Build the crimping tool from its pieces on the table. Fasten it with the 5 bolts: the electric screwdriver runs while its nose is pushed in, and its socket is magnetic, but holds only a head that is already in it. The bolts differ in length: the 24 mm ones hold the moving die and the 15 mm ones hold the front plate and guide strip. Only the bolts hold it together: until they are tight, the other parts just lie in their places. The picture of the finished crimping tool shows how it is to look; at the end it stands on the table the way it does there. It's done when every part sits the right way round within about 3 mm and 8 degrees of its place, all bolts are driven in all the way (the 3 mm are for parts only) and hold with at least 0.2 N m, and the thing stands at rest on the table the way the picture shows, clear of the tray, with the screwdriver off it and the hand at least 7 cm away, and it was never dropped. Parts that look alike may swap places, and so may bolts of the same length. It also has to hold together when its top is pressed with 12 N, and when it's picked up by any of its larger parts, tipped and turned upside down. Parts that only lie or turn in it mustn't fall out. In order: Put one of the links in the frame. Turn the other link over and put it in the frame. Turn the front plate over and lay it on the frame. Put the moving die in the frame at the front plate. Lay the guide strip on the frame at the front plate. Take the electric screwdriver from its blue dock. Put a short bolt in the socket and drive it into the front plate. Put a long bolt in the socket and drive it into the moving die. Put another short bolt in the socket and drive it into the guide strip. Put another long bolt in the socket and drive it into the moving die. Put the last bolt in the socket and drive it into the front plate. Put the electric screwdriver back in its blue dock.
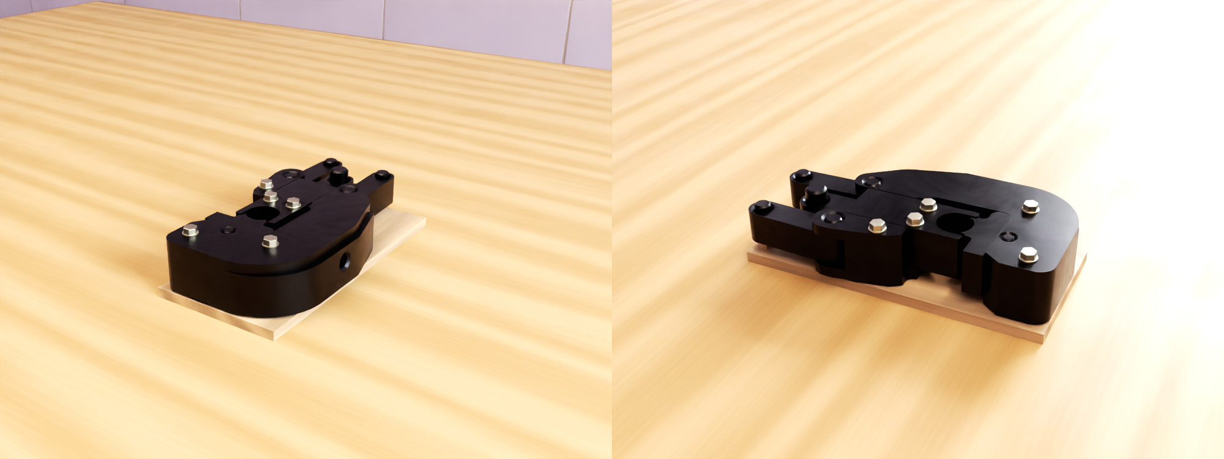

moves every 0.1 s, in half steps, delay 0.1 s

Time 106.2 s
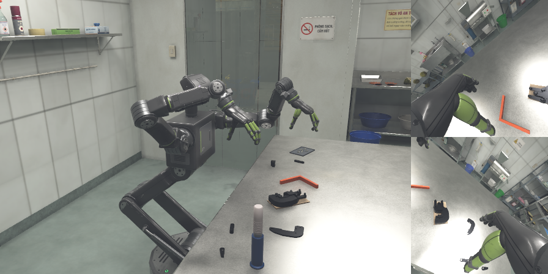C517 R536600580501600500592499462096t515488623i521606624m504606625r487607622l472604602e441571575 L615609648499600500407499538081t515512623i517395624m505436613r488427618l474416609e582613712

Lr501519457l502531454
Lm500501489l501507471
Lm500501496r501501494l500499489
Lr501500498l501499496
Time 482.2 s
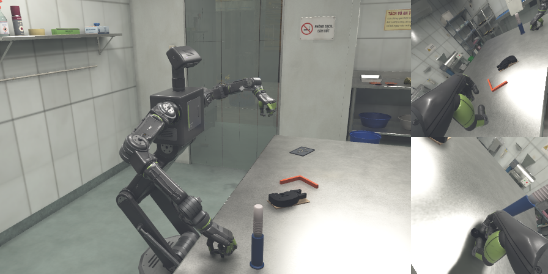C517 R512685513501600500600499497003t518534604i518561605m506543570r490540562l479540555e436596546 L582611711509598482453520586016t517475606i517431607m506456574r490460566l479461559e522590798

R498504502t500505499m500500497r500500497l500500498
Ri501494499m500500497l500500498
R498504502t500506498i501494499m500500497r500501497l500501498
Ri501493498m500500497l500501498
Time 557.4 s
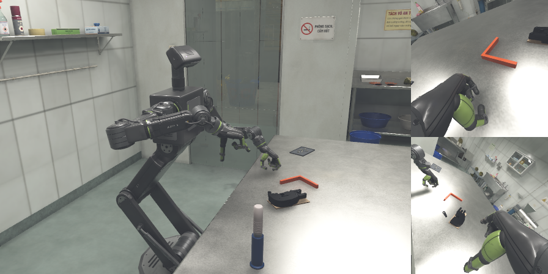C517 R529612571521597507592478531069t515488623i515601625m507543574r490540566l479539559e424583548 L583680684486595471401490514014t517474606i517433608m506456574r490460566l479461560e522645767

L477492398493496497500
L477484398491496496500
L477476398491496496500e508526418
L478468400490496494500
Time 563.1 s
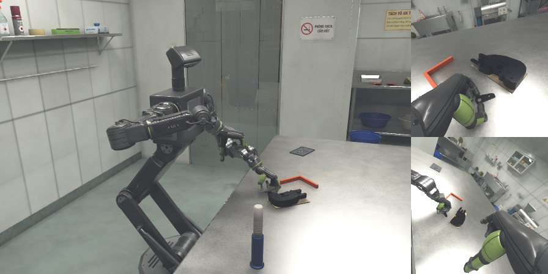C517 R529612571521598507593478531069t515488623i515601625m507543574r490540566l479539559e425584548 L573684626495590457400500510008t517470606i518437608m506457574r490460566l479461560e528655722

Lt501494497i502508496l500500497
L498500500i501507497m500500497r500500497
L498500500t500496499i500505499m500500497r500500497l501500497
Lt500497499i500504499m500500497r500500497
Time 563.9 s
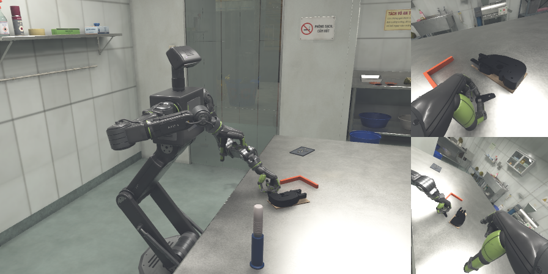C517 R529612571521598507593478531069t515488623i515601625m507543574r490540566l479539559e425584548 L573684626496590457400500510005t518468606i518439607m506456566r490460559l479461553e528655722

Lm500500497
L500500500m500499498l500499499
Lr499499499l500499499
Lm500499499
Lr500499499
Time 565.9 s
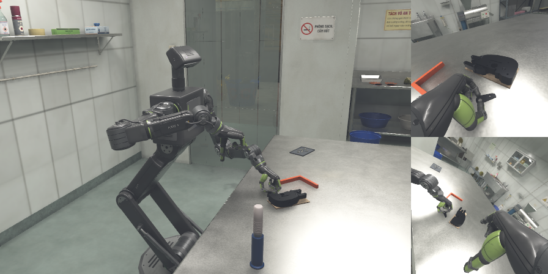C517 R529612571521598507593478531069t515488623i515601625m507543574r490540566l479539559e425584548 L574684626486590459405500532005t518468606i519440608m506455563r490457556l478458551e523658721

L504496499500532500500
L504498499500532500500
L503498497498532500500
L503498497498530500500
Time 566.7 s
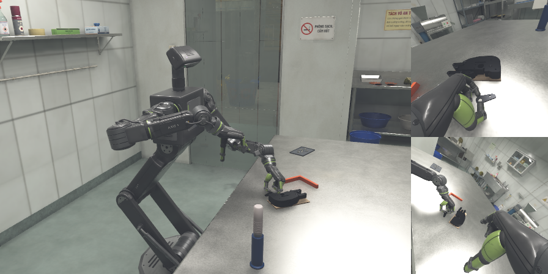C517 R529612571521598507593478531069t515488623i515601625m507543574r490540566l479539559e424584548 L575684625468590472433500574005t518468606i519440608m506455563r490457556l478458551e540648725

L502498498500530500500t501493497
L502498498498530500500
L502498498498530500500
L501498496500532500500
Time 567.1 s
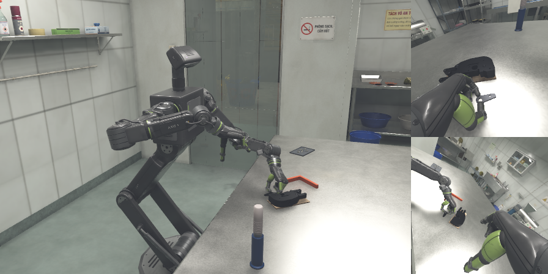C517 R529612571521598507593478531069t515488623i515601625m507543574r490540566l479539559e424584548 L575684624463590478449500586005t518468606i519440608m506455563r490457556l478458551e543645723

L501498496500532500500
L502496498500530498500
L500496498501528496500
L497492497503520487500
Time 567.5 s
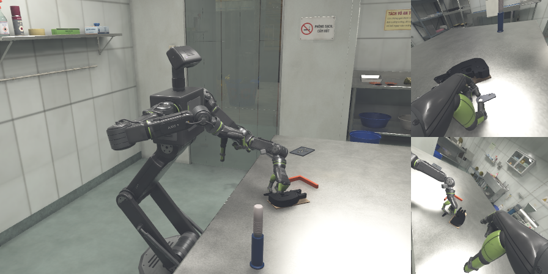C517 R529612571521598507593478531069t515488623i515601625m507543574r490540566l479539559e424584548 L575684623460591489472500596005t518468607i519440608m506455563r490457556l478458551e548640716

L496488499505508476500e510490508
L492486502508502470500
L493486504508500470500
L492486502508500470500
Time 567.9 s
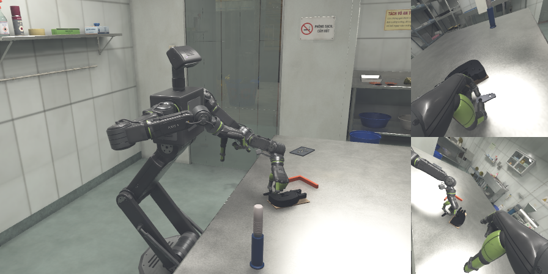C517 R529612571521598507593478531069t515488623i515601625m507543574r490540566l479539559e424584548 L575682623476597494476500597005t518468607i519440608m506455563r490457556l478458551e549638717

L494488501508500470500
L494488499508500470500
L492490500508500470500
L490490500508500470500
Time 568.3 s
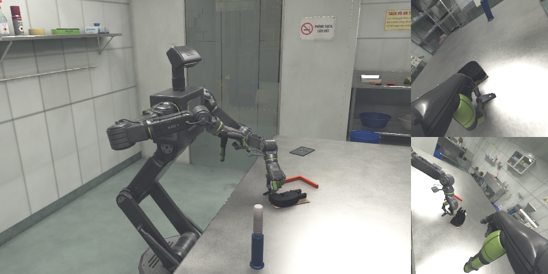C517 R529612571521598507593478531069t515488623i515601625m507543574r490540566l479539559e424584548 L574680623501600501476499597005t518468607i519440608m506455563r490457556l478458551e550638719

L489488498508500470500
L489490498506500470500
L489490498506500470500
L488490501508500470500
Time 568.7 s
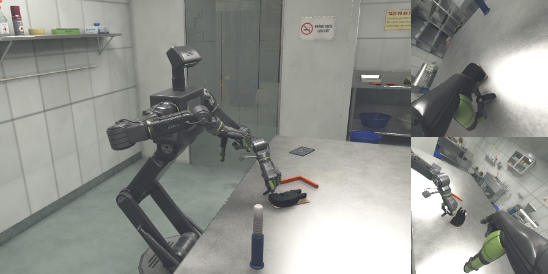C517 R529612571521598507593478531069t515488623i515601625m507543574r490540566l479539559e424584548 L573678623523597506476500597005t518468607i519440608m506455563r490457556l478458551e549639719

L488490501508500470500
L488494501508500472500
L487496499508500472500
L485494499508500470500
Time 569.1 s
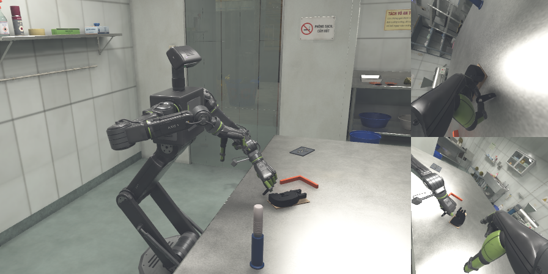C517 R529612571521598507593478531069t515488623i515601625m507543574r490540566l479539559e424584548 L572676623542590511475499597005t518468607i519440608m506455563r490457556l478458551e548640717

L485494499508500470500
L487496499508500470500
L487496499508500470500
L488498501508500470500t501493496
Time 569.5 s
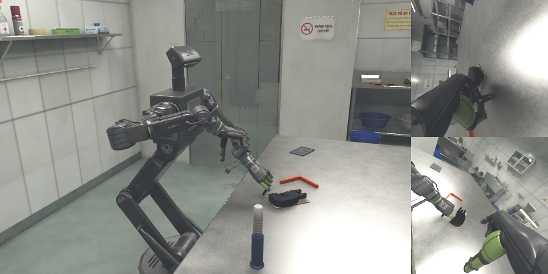C517 R529612571521598507593478531069t515488623i515601625m507543574r490540566l479539559e425584548 L570675622563576517475500597005t518468607i519440608m506455563r490457556l478458551e545642713

L488498501508500470500
L487498499508500470500
L487500499508500470500e493502479
L485500499508500470500
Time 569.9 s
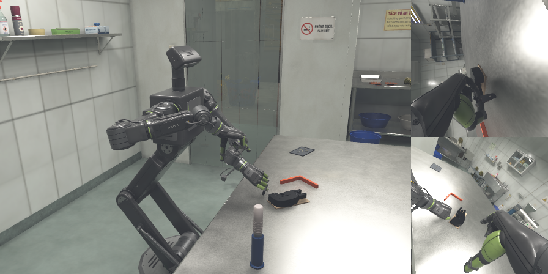C517 R529612571521598507593478531069t515488623i515601625m507543574r490540566l479539559e425584548 L568674621578559520475500597005t518468607i519440608m506455563r490457556l478458551e543643710

L483502498508500472500
L468510495
L451520492500500502500
L454530494499500513500
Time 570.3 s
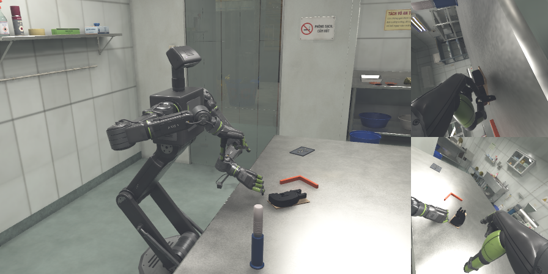C517 R529612571521598507593478531069t515488623i515601625m507543574r490540566l479539559e425584548 L561675620585549522475500597005t517468606i519440608m506455563r490457556l478458551e539646705

L471532498497500515500
L488524501497500515500
L496516501497500513500
L500512500498500511500
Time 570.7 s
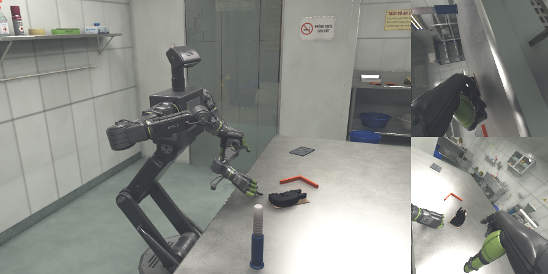C517 R529612571521598507593478531069t515488623i515601625m507543574r490540566l479539559e425584548 L557680619580556521475499597002t518466605i519443607m506455563r490457556l478458551e536648705

L498510500498500509500t500496499i500504500
L498506500
L498502502498500502500t500497500i500502500
Lt500496499i501504499
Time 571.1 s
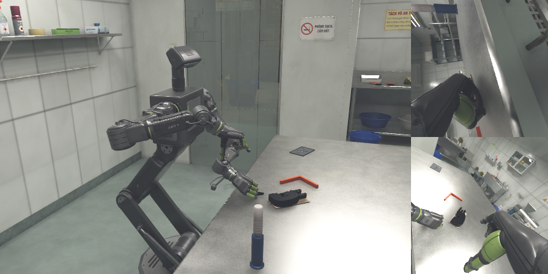C517 R529612571521598507593478531069t515488623i515601625m507543574r490540566l479539559e425584548 L557683619577560520475499597000t518460604i520449605m506455563r490457556l478458551e536648706

Lt500495499
L500498502i500504499
Lt500495498i500505499
Lt500496498i500503499l500500501
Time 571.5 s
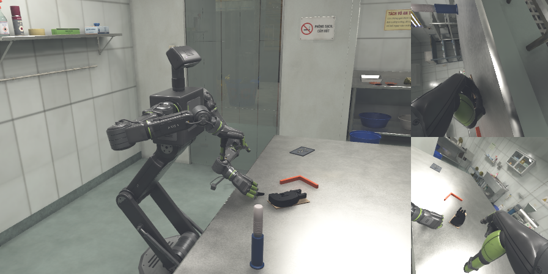C517 R529612571521598507593478531069t515488623i515601625m507543574r490540566l479539559e425584548 L557683619577561520475499597000t518460605i519450606m506455563r490457556l478458551e536648706

Lt500503501i500495500m500501504r500501502l501501503
Lt499513501i498484501r500501505l500502503
Lt498517502i497480502m500501509r500502505l500502505
Lt499517501i498484501m500500506
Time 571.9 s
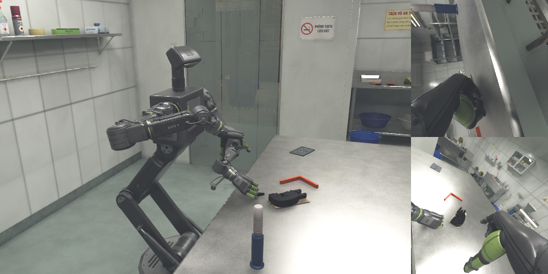C517 R529612571521598507593478531069t515488623i515601625m507543574r490540566l479539559e425584548 L557683619577561520475499597008t517470606i518436607m506457567r490458560l478460554e536648706

Lt500513501m500500506r500500502
Lt500505500m500500504r500500502l500500502
Lt500501500
Lt500498500r500500502l500500502
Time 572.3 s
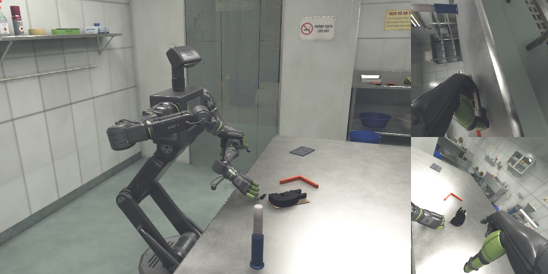C517 R529612571521598507593478531069t515488623i515601625m507543574r490540566l479539559e425584548 L557683619577561520475499597022t516480607i517428607m506457575r490459563l478460558e536648706

Lr500500502
L496496501t500498500
L488488501r500501502l501501501
L479482498
L472476496
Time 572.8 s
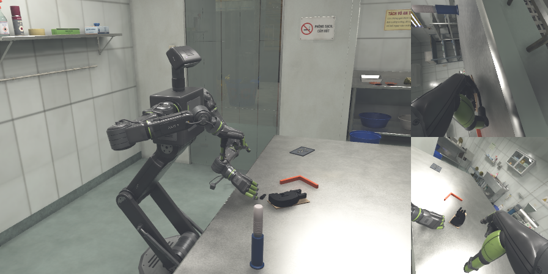C517 R529612571521598507593478531069t515488623i515601625m507543574r490540566l479539559e425584548 L555681618577561520475499597020t516478607i517428607m506457575r490459566l479461559e535648705

L472478496
L483486498e499496486
hold
hold
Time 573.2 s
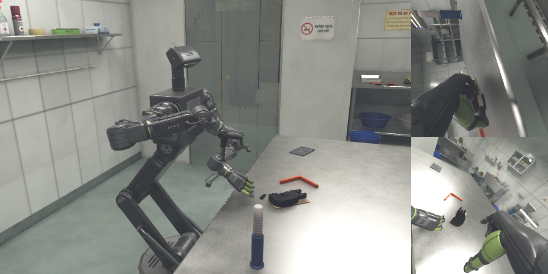C517 R529612571521598507593478531069t515488623i515601625m507543574r490540566l479539559e425584548 L551678617577561520475499597020t516478607i517428607m506457575r490460566l479461559e535648703

hold
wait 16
L500488502
L502472502
L515456505
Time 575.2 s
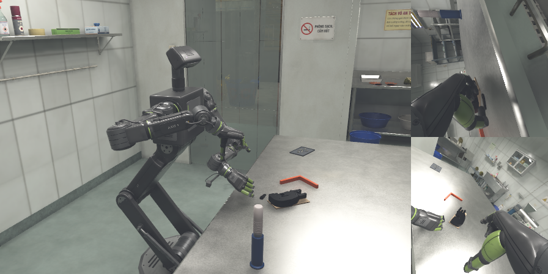C517 R529612571521598507593478531069t515488623i515601625m507543574r490540566l479539559e425584548 L551677617577561520476499597020t516478607i517428607m506457575r490460566l479461559e535647703

L535446509
L552448511
L564458512
L560472511
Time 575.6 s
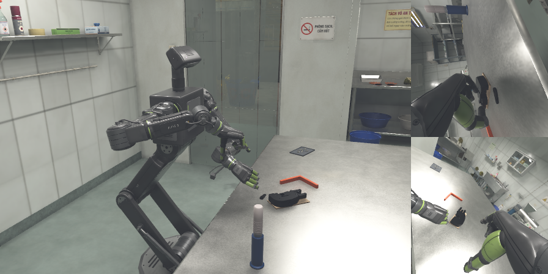C517 R529612571521598507593478531069t515488623i515601625m507543574r490540566l479539559e425584548 L560666619577561520476499597020t516478607i517428607m506457575r490460566l479461559e541643705

L547482508
L528490504
L509496504
hold
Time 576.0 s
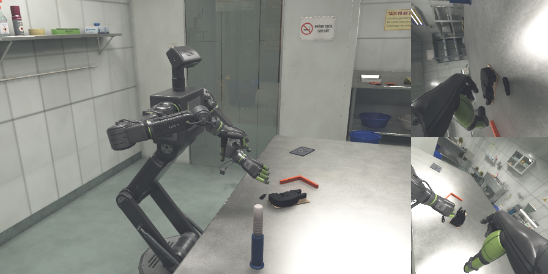C517 R529612571521598507593478531069t515488623i515601625m507543574r490540566l479539559e425584548 L568663620577561520475499597020t516478607i517428607m506457575r490460566l479461559e544641707

hold
hold
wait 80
L505496503498500500500t501496500i500504501
L516496509492502502500e512494516
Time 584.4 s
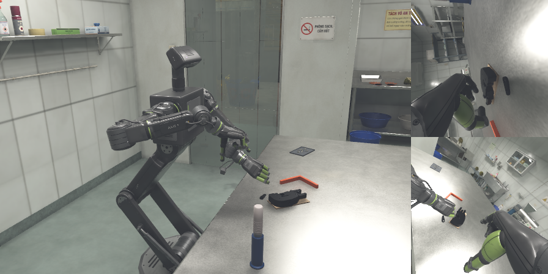C517 R529612571521598507593478531069t515488623i515601625m507543574r490540566l479539559e425584548 L568663620577561520476499597020t516478607i517429607m506457575r490460566l479461559e544642707

L534494515484504503500t501496500i500505500
L554492521477506505500
L567488526471508507500t499502499
L572486531466508505500t500499499i501503499m500500498r500500499l500500499
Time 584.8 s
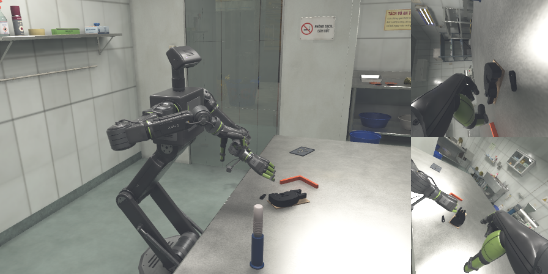C517 R529612571521598507593478531069t515488623i515601625m507543574r490540566l479539559e425584548 L579662623575566506479514597014t517474606i517434608m506457575r490460566l479461559e548640719

L575484532464510506500t500496498i501506497m500500497r500500497l500500497
L577486534464510506500t500493498i501507497m500500497l501500497
L577488534465510508500t500501501i499498501m500500499r500500499l501500500
L572488531465508510500t500502502m500500502r500500502l500500502e502486555
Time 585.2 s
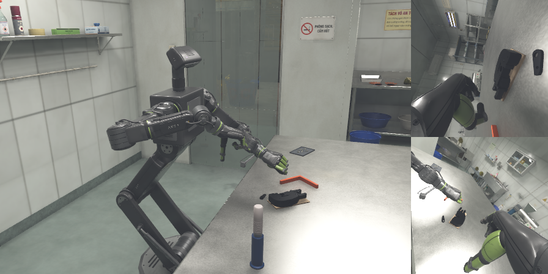C517 R529612571521598507593478531069t515488623i515601625m507543574r490540566l479539559e425584548 L594660628572568487484535592006t517469604i518439605m506457571r490460563l479461557e550638732

L563490527466506512500
L539494518471500519500r500500502
L512502510479496525500l500500501
L487504499486492530500
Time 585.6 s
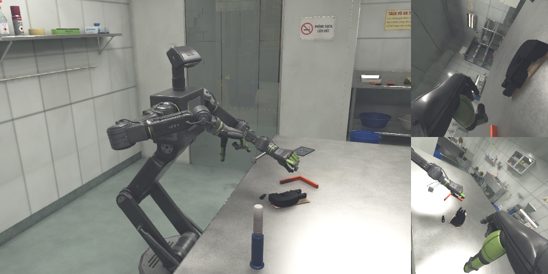C517 R529612571521598507593478531069t515488623i515601625m507543574r490540566l479539559e424584548 L604659632562572469478554582012t517472607i517434608m506457574r490460566l479461559e549637741

L470506494493488532500
L461508490495488534500
L459508489498488535500
L458508487498488535500
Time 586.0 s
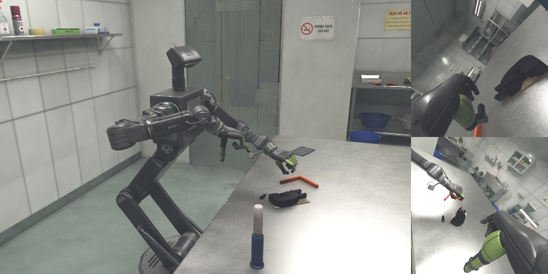C517 R529612571521598507593478531069t515488623i515601625m507543574r490540566l479539559e424584548 L598661630547583469461551577012t517472607i517434608m506457574r490460566l479461559e549638739

L458508487497488533500
L459510489497486533500e497508478
L459512489498486535500
L459510489496488536500
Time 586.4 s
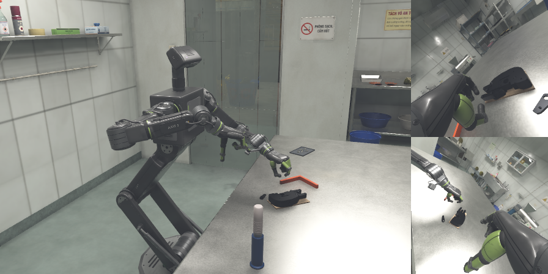C517 R529612571521598507593478531069t515488623i515601625m507543574r490540566l479539559e424584548 L587664627524593471439538570012t517472607i517434608m506457574r490460566l479461559e548640733

L459510491495488534500
L459510489497488533500
L461510488497488533500
L461512490497488533500
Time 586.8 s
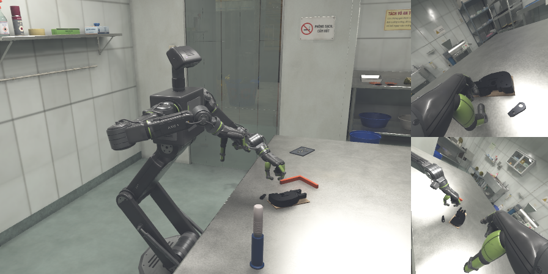C517 R529612571521598507593478531069t515488623i515601625m507543574r490540566l479539559e424584548 L577667624502595469426522563012t517472607i517434608m506457574r490460566l479461559e545643729

L462512494497488533500
L464510494497488531500
L468508495498490529500
L474506495499492523500
